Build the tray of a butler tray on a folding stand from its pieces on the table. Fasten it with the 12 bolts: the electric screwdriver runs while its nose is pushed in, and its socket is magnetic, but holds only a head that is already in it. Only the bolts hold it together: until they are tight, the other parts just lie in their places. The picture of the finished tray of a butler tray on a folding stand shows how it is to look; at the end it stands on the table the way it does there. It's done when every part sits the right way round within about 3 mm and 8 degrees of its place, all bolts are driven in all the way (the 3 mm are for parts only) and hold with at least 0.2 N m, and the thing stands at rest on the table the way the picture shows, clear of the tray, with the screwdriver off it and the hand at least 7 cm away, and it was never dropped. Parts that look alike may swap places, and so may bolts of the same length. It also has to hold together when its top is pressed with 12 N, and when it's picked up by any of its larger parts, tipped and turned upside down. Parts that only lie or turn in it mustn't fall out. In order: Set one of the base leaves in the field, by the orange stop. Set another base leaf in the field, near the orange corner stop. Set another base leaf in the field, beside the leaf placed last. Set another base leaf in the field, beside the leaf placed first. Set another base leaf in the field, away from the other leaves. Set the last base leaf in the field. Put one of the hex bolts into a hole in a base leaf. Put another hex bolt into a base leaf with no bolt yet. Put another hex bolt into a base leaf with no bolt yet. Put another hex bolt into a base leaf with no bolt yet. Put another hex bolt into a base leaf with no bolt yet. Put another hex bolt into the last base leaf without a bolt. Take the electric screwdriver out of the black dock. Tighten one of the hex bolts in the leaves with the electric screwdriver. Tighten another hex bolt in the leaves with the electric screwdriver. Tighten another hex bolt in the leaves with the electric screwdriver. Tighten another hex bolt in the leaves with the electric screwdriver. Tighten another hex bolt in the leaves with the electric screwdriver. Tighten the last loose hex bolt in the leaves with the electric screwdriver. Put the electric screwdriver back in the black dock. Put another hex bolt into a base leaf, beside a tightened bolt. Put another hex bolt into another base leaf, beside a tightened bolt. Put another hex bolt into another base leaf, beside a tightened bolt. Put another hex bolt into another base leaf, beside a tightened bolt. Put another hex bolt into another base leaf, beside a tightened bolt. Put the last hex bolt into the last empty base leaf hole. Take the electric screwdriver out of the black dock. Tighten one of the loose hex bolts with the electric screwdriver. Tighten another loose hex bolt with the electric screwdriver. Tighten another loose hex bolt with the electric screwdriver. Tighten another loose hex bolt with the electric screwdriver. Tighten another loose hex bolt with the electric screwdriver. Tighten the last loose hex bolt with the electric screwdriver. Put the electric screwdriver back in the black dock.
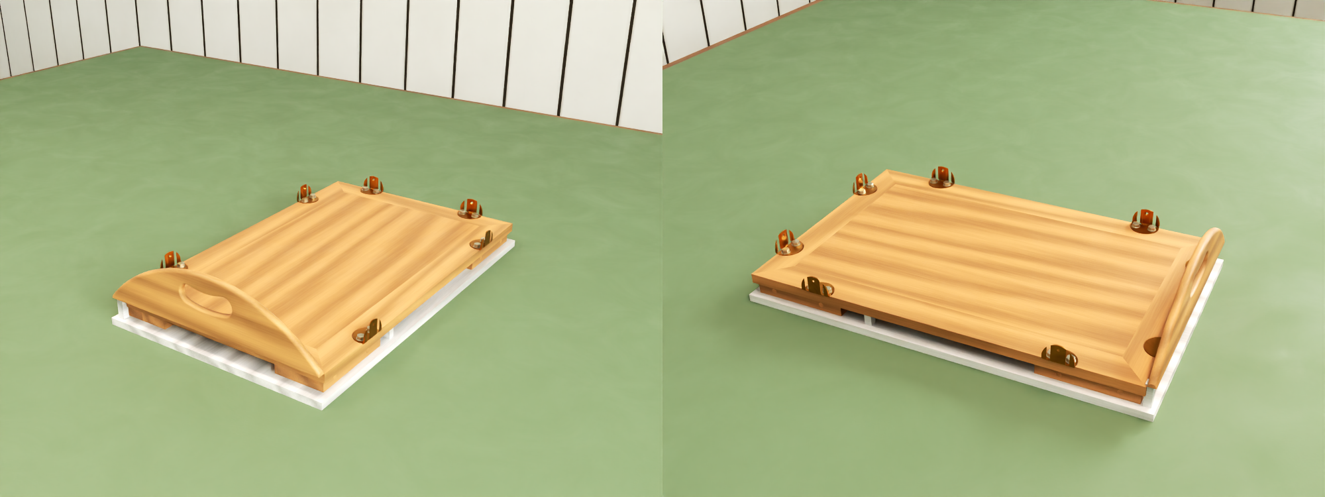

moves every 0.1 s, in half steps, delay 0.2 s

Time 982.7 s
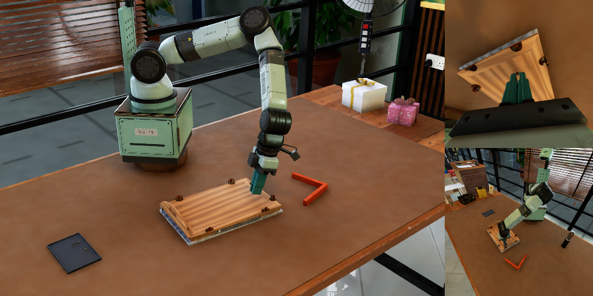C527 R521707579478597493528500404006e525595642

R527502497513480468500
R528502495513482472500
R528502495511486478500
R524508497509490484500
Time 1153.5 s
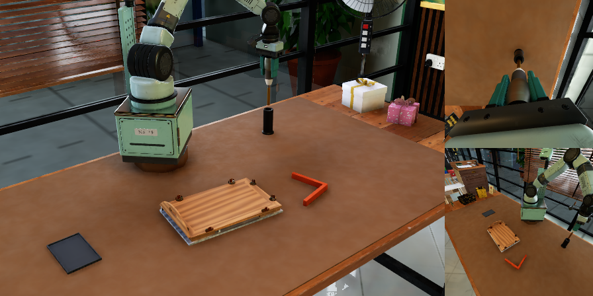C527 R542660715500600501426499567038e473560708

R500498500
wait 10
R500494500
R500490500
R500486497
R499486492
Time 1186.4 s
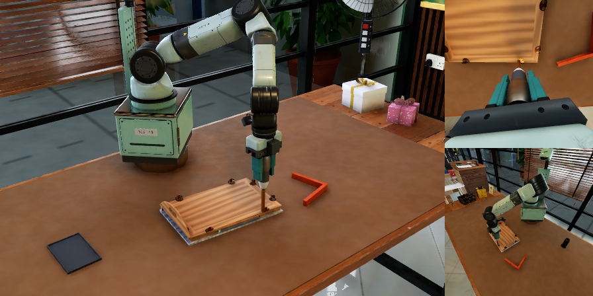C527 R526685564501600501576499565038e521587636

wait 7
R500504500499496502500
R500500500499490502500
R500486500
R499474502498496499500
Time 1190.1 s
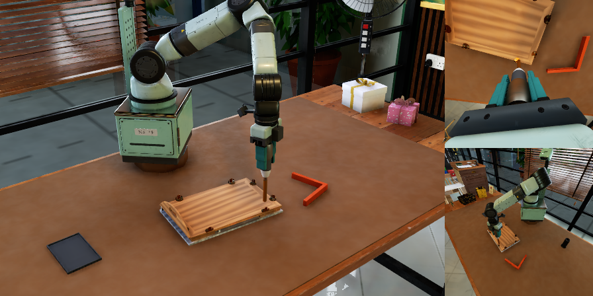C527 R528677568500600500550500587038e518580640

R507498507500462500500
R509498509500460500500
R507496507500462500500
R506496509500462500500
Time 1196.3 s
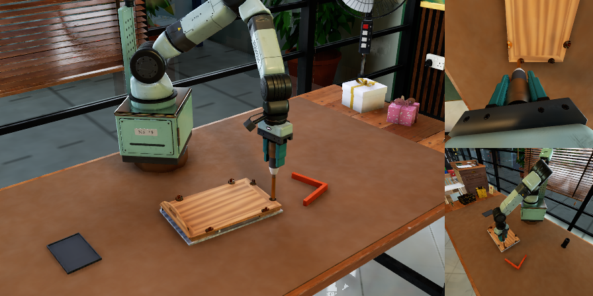C527 R535682579500600500436500577038e514573640

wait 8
R502498501
hold
hold
hold
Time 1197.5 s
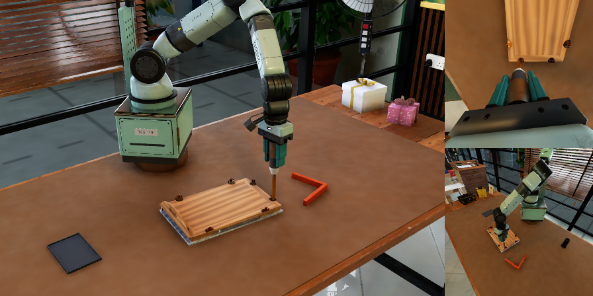C527 R535682579500600500436500577038e514573640

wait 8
R499502502
R499506502
R500508500
R501508498
R500510500
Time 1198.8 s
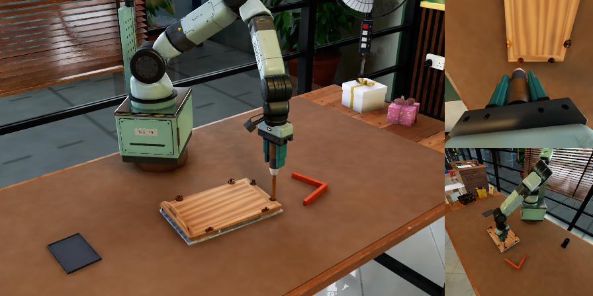C527 R535683579500600500436500577038e514574640

hold
hold
hold
hold
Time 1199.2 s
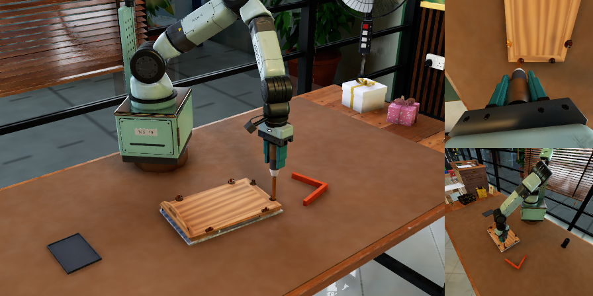C527 R535684579500600500436500577038e514574640

R500506500
hold
R500506500
hold
R499506502
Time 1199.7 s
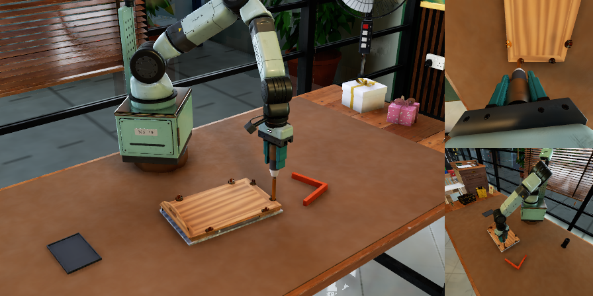C527 R535684579500600500436500577038e515574640

hold
R500506500
R500508500
hold
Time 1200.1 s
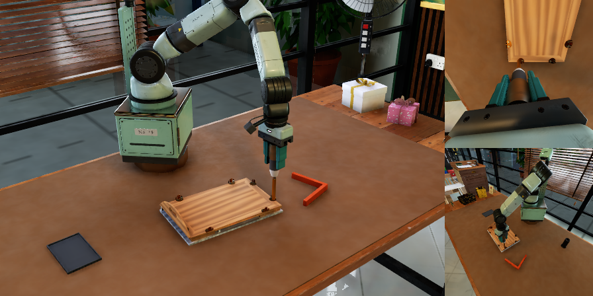C527 R535684579500600500436500577038e515574640

hold
hold
hold
hold
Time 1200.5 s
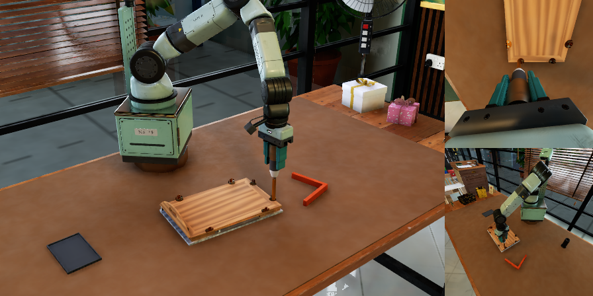C527 R535684579500600500436500577038e515575640

hold
hold
R500508500
hold
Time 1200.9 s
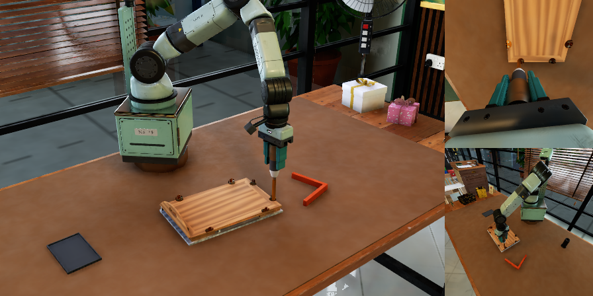C527 R535684579500600500436500577038e515575640

hold
hold
hold
hold
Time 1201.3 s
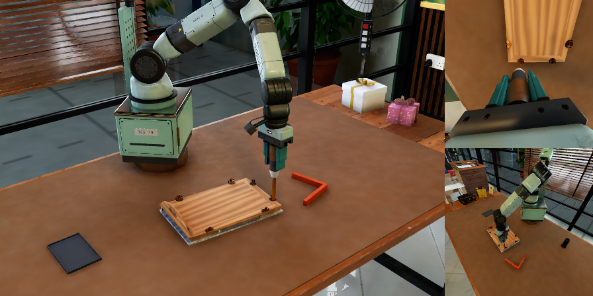C527 R535685579500600500436500577038e515575640

hold
R499508502
hold
hold
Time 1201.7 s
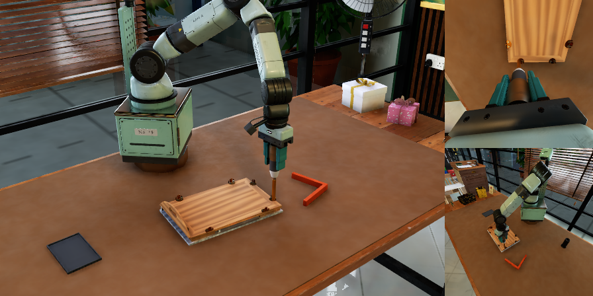C527 R535685579500600500436500577038e515575640

hold
hold
hold
hold
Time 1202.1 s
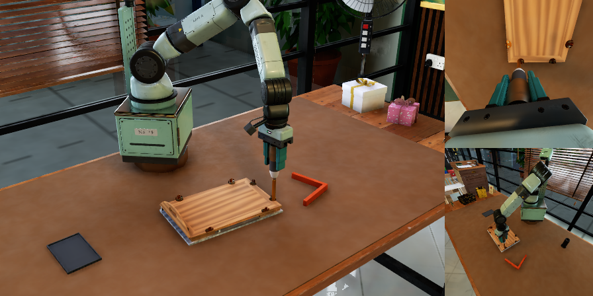C527 R535685579500600500436500577038e515575640

R500506500500500500500
hold
Re528538533
hold
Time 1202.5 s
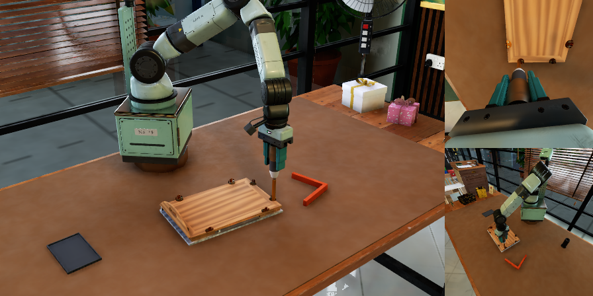C527 R535685579500600501436500577038e515575639

hold
hold
hold
R499504502500496500500
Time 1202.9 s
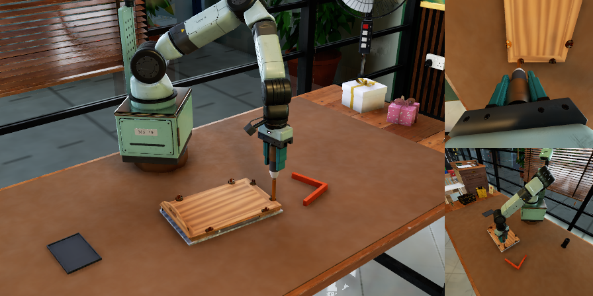C527 R535685579500600501436500577038e518579644

R499502502500490500500
R499490502500490500500
R499474502
R500470500
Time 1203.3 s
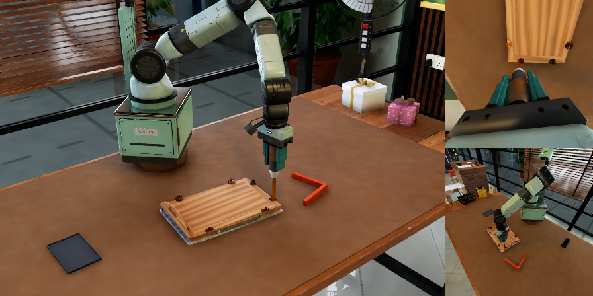C527 R535685579500600500433500575038e518579644

R500480500
R502492501
hold
hold
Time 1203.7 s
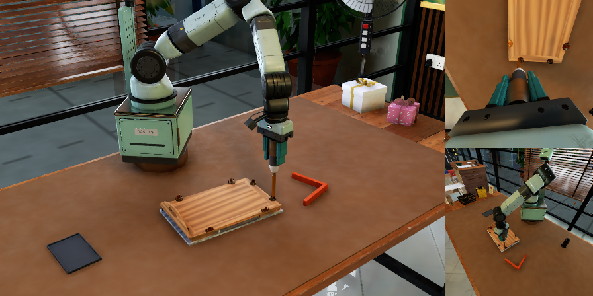C527 R535680579500600501432500573038e516576645

hold
hold
hold
hold
